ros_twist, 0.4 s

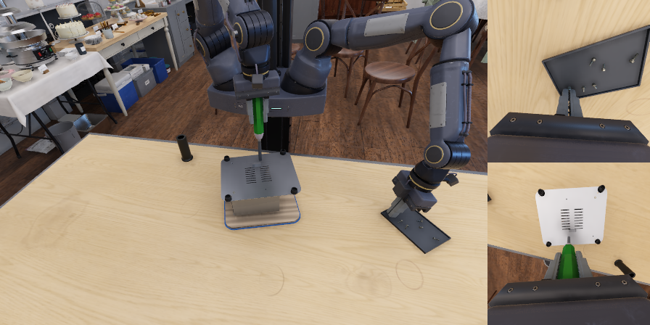R 415 50 284, 0 0 -100, 36 -93 0, 27. L 455 455 17, 7 -26 -96, 96 28 0, 2. Camera 1000 199 657, -71 -25 -66, -26 96 -8

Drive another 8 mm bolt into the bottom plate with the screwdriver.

right_twist: {linear: {x: -0.001, y: -0.001, z: 0.001}, angular: {x: 0.00, y: 0.00, z: 0.00}}
right_gripper: {position: 0.000}
left_twist: {linear: {x: 0.002, y: -0.011, z: 0.061}, angular: {x: -0.04, y: 0.05, z: 0.13}}
left_gripper: {position: 0.000}
